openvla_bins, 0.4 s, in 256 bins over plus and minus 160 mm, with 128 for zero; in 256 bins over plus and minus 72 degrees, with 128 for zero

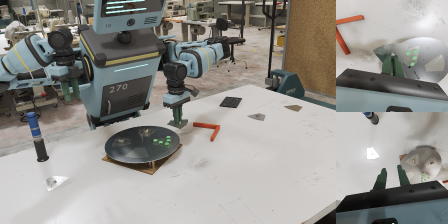R -352 -58 1099, 6 92 40, 50 -37 78, 30. L 41 33 1237, 6 92 40, -71 32 -63, 7. Base. Camera 645, -6 -92 -39

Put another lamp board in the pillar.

128 128 128 128 128 128 69 80 148 79 130 159 141 0 128 128 128
